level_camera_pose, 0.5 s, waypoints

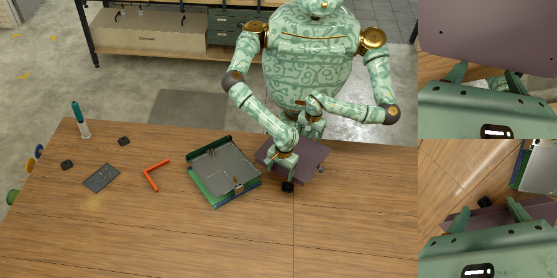R 250 1234 953, 0 100 -3, -80 2 60, 80. L 401 1239 1152, 3 100 0, -80 2 60, 80. Base. Camera 1385, -2 73 68, 100 3 0
R562809488500600497420502560080 L600810538503600500420502560080 B500500500

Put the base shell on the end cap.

R564808490502600499421502561080 L599809537501600499420502561080 B503484500
